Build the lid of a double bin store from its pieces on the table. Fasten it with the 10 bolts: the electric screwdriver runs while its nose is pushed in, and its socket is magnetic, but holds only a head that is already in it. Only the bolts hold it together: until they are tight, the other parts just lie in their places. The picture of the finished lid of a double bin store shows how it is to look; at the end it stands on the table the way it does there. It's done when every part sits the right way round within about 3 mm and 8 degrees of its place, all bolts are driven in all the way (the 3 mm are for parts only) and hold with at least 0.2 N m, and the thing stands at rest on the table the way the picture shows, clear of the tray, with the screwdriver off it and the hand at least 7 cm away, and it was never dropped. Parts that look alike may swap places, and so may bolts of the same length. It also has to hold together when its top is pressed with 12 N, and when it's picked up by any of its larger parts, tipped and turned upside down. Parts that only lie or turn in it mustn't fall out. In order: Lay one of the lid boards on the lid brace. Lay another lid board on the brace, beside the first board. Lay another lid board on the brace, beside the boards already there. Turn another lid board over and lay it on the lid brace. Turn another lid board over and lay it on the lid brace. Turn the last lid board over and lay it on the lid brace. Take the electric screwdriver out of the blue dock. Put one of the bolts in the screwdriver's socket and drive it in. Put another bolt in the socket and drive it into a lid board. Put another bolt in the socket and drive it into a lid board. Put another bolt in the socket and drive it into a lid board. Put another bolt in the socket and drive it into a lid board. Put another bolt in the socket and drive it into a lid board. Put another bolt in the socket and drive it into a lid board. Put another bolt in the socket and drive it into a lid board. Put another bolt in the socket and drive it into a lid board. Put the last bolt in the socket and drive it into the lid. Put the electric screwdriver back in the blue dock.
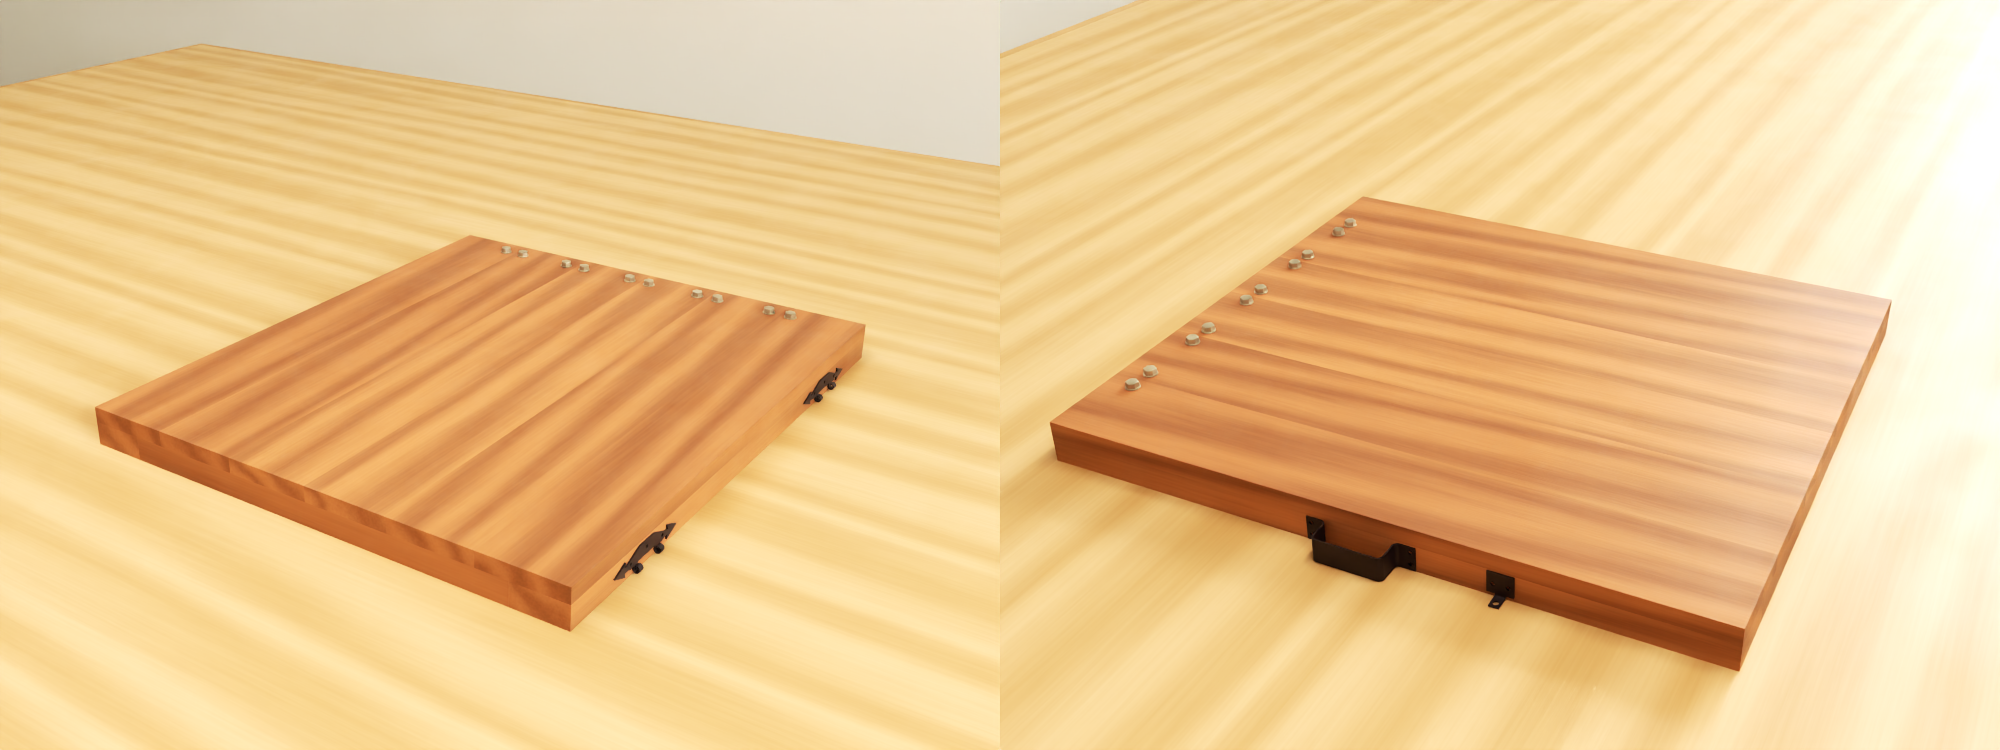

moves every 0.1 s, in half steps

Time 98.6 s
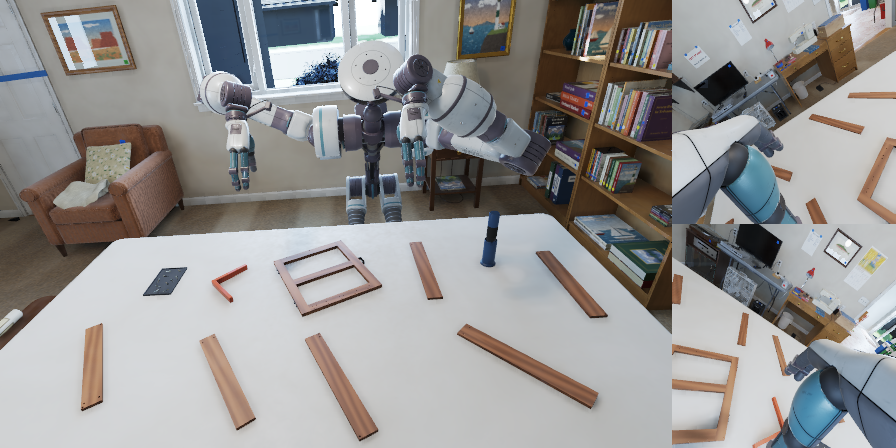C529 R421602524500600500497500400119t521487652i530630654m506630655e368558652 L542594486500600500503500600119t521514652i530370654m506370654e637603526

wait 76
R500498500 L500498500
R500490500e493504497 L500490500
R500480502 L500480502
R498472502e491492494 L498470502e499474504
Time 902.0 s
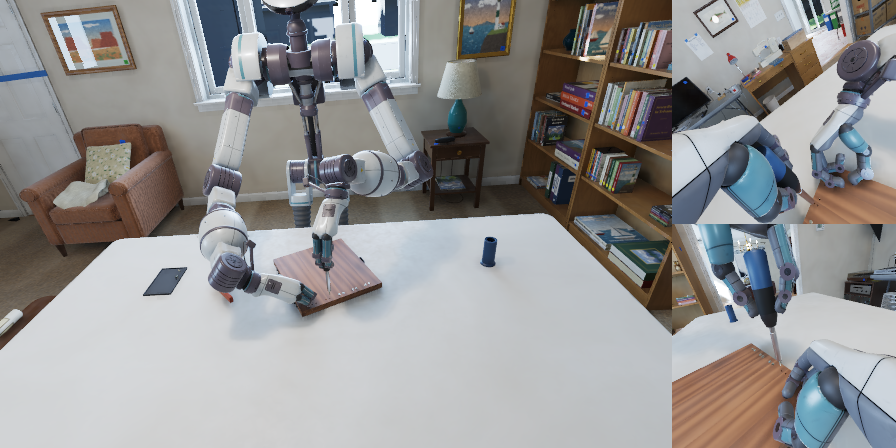C529 R459682470534577555585500447000t524544633i527573635m509555593e387620556 L481648466497600497521503598020t522463653i533420654m508426654e561630575

Lt504470489
hold
hold
hold
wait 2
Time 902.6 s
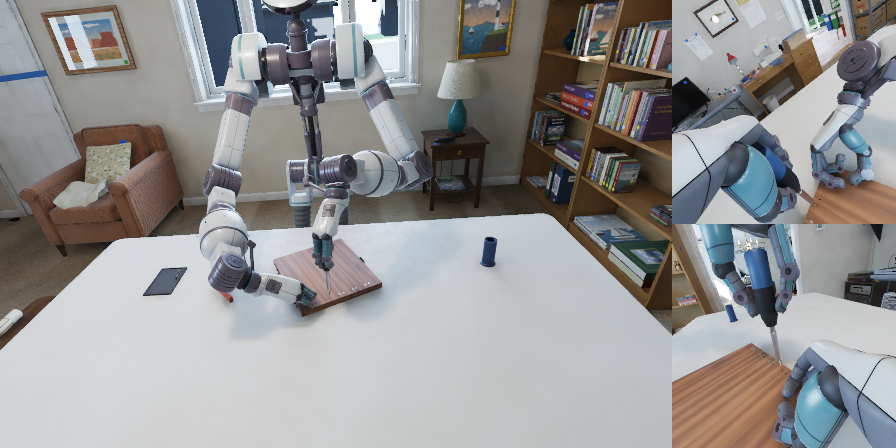C529 R459682470534577555585500447000t524544633i527573635m509555593e387621556 L481648466497600497521503598020t522463653i533420654m508426654e561630575

hold
Lt504470489
hold
hold
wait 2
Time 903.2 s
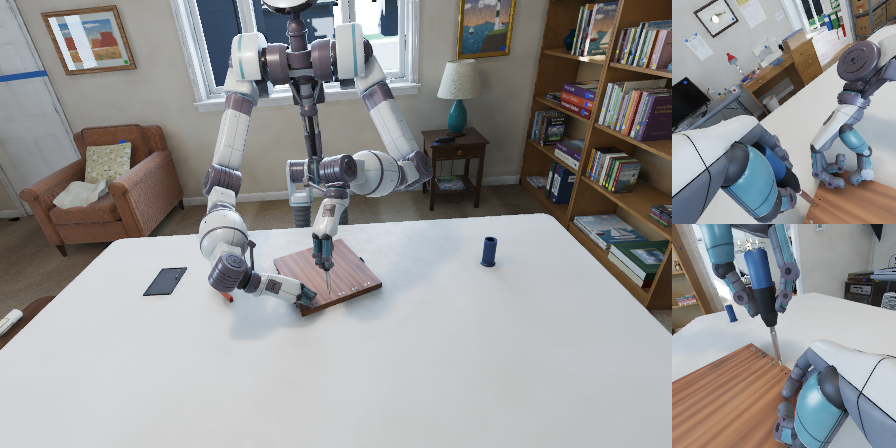C529 R459682470534577555585500447000t524544633i527573635m509555593e387621556 L481648466497600497521503598020t522463653i533420654m508426654e561630575

hold
Lt504470489
hold
hold
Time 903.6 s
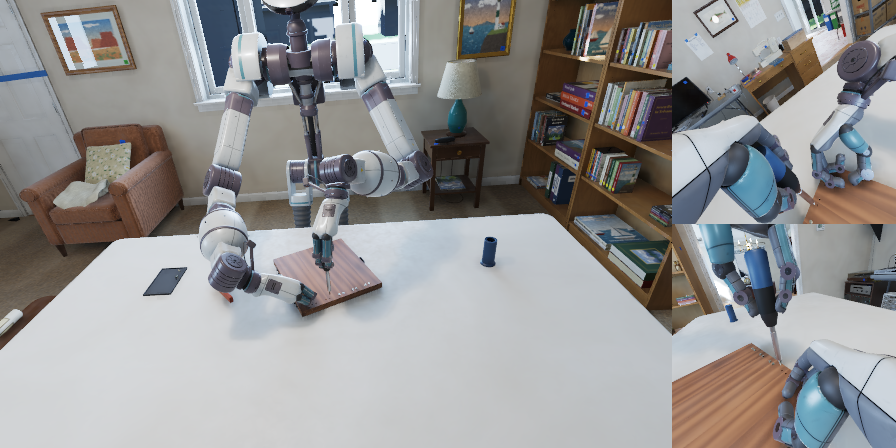C529 R459682470534577555585500447000t524544633i527573635m509555593e387621556 L481648466497600497521503598020t522463653i533420654m508426654e561630575

hold
hold
hold
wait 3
Lt504470489
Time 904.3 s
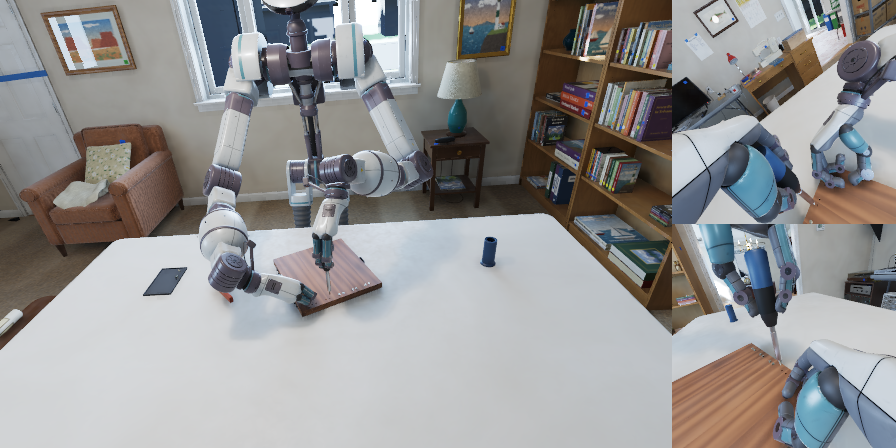C529 R459682470534577555585500447000t524544633i527573635m509555593e387621556 L481648466497600497521503598020t522463653i533420654m508426654e561630575

hold
hold
hold
hold
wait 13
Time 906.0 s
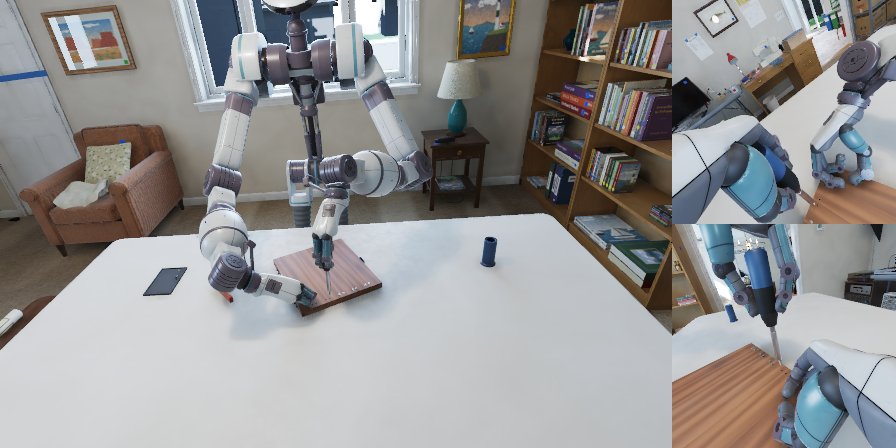C529 R459682470534577555585500447000t524544633i527573635m509555593e387621556 L481648466497600497521503598020t521463653i533420654m508426654e561630575

hold
hold
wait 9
L500500500
L498504500
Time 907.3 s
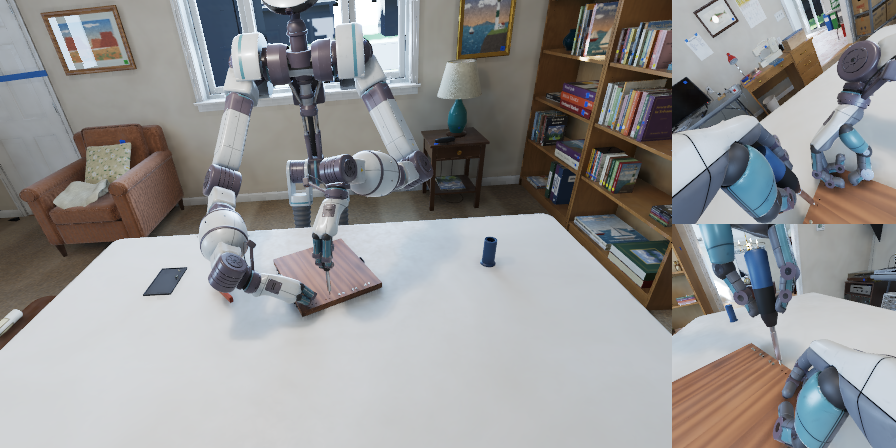C529 R459682470534577555585500447000t524544633i527573635m509555593e387621556 L481648466497600497521504598020t521463653i533420654m508426654e561630575

L496508501
L498510500
L500508500
L500508502
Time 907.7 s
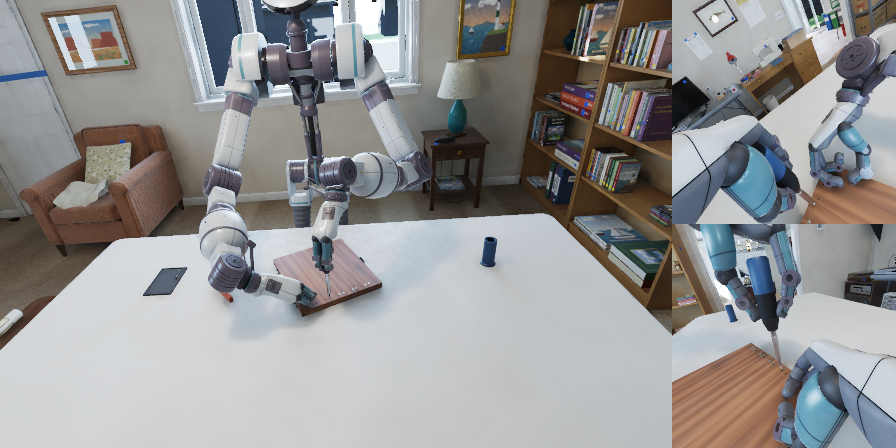C529 R459682470534577555585500447000t524544633i527573635m509555593e387621556 L480650466497600497521503598020t521463653i533420654m508426654e560631576

L500510502
L500512500
L500510500e504498499
L498510500
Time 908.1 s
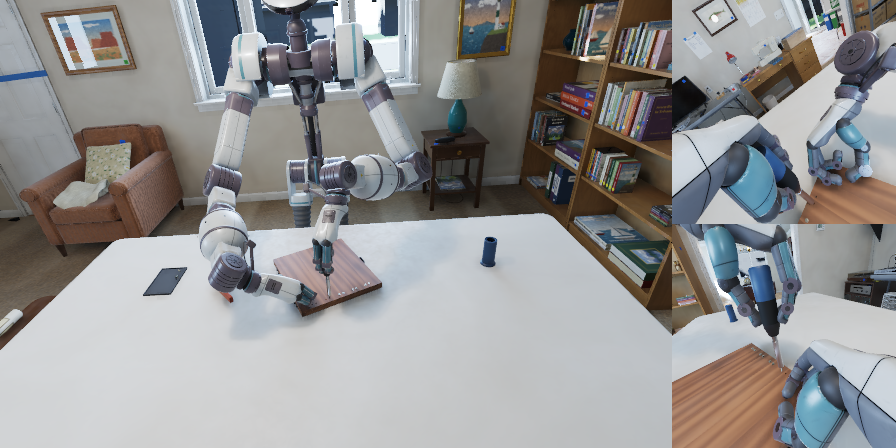C529 R459682470534577555585500447000t524544633i527573635m509555593e387621556 L480652466497600497521503598020t521463653i533420654m508426654e561631576

L500510500t504471490
L500508500
L500498500
hold
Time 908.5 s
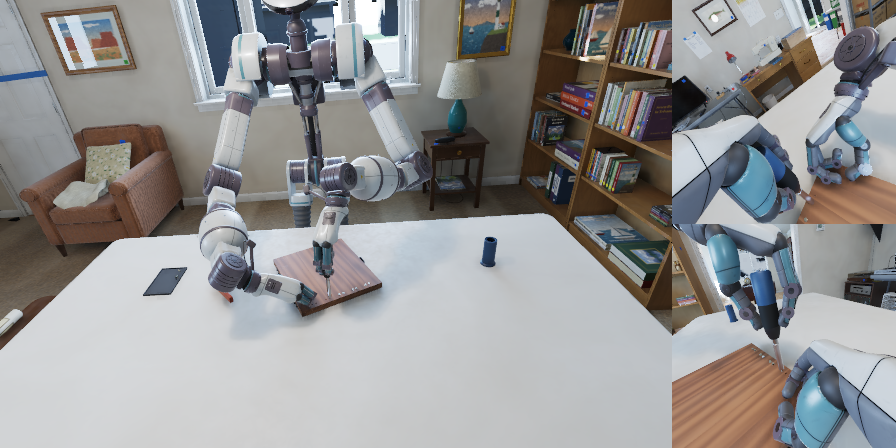C529 R459682470534577555585500447000t524544633i527573635m509555593e387621556 L480654466497600497521503598020t521463653i533420654m508426654e561631577

hold
hold
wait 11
L500500500
L500506500
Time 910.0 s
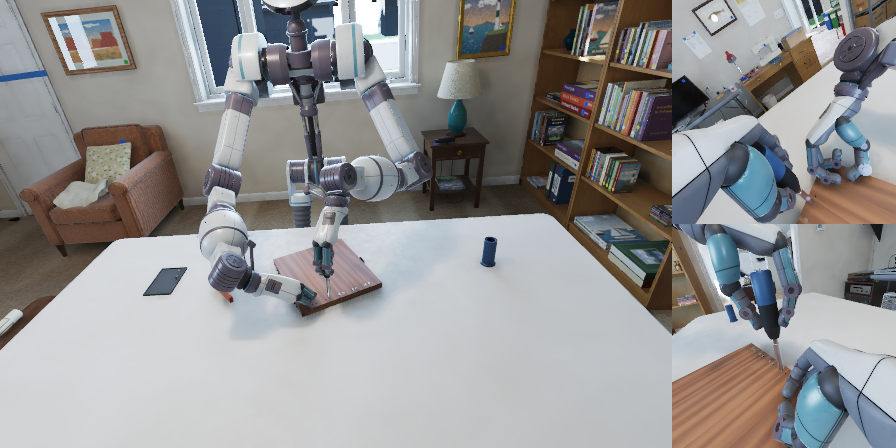C529 R459682470534577555585500447000t524544633i527573635m509555593e387621556 L480654466497600497521504598020t521463653i533420654m508426654e561631577

L500510502
L500514502
L500514500
hold
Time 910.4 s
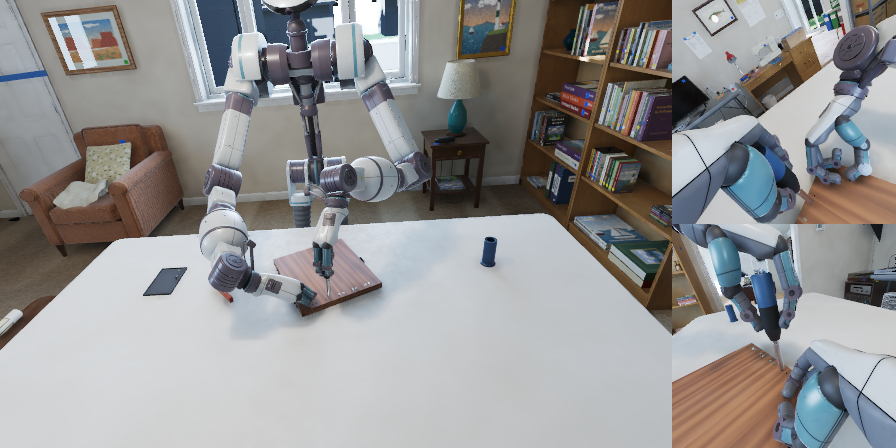C529 R459682470534577555585500447000t524544633i527573635m509555593e387621556 L480655466497600497521504598020t521463653i533420654m508426654e560632577

hold
L502510500
hold
hold
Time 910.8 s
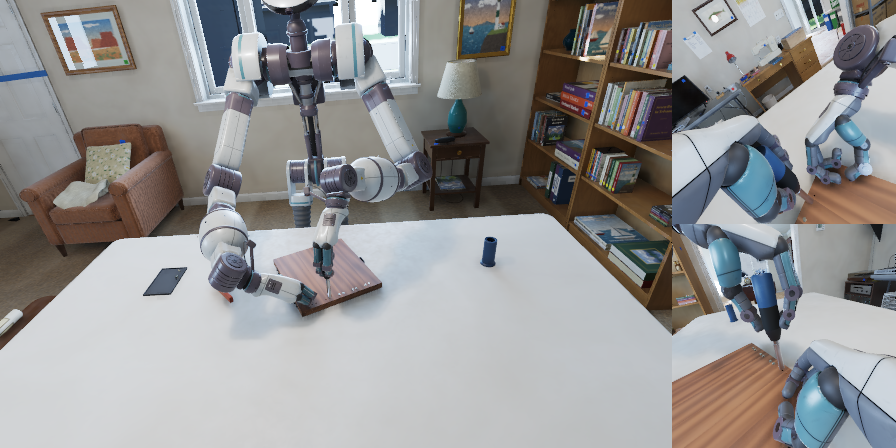C529 R459682470534577555585500447000t524544633i527573635m509555593e387621556 L480655466497600497521504598020t521463653i533420654m508426654e561632577

hold
hold
L500510500
hold
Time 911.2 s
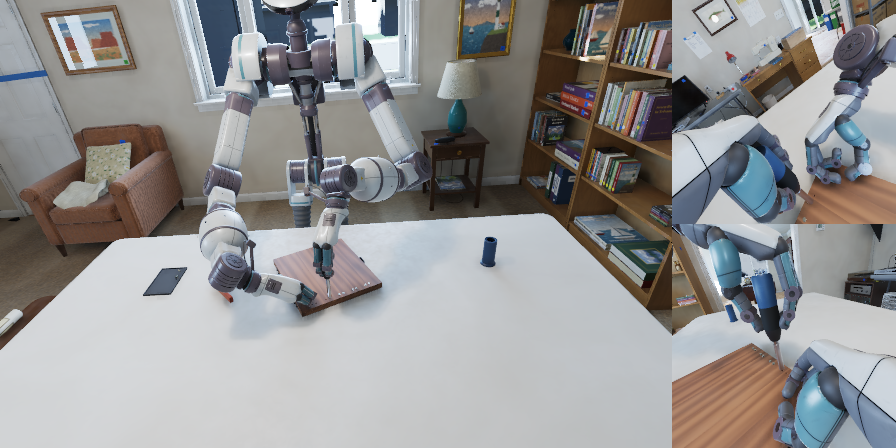C529 R459682470534577555585500447000t524544633i527573635m509555593e387621556 L480655466497600497521504598020t521463653i533420654m508426654e561632577

hold
hold
hold
hold
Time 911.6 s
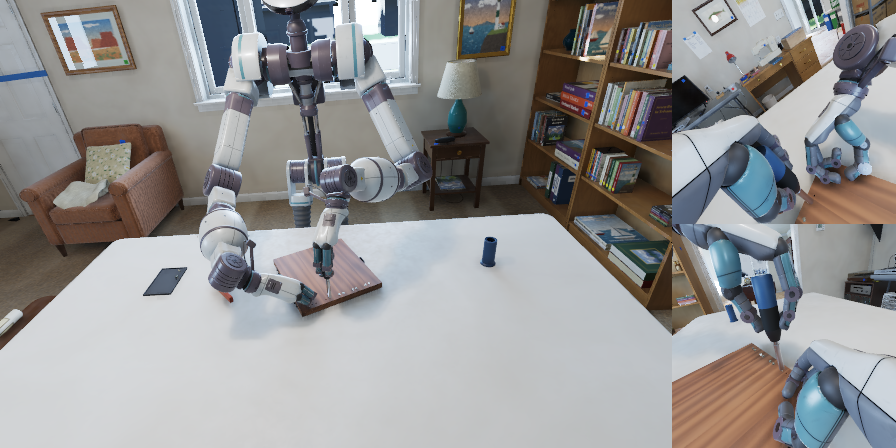C529 R459682470534577555585500447000t524544633i527573635m509555593e387621556 L480655466497600497521504598020t521463653i533420654m508426654e560632577

L500510500
Lt505470490
hold
L502510502
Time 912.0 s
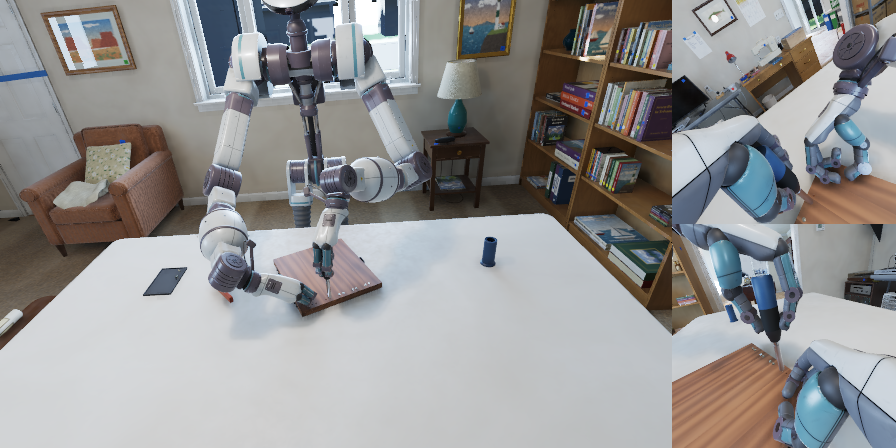C529 R459682470534577555585500447000t524544633i527573635m509555593e387621556 L480655466497600497521504598020t521463653i533420654m508426654e560632577

hold
L502510500
hold
L500510500
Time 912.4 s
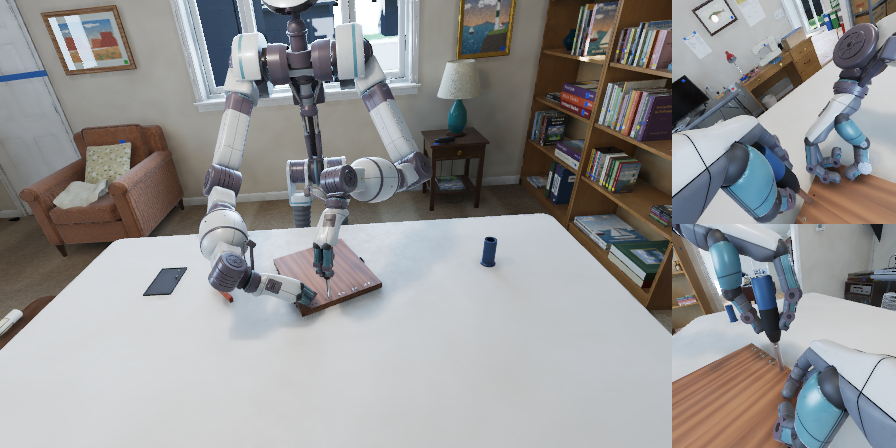C529 R459682470534577555585500447000t524544633i527573635m509555593e387621556 L480655466497600497521504598020t521463653i533420654m508426654e561632578

hold
hold
L502510500
L502512500
